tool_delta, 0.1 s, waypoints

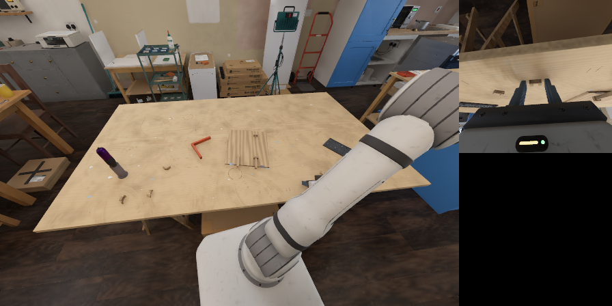R 391 659 397, -5 78 62, -100 0 -8, 37. Base. Head -14 48. Camera 675, 0 74 67, 100 0 0

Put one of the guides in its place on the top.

R500500500500500500479 B500500500 E504501
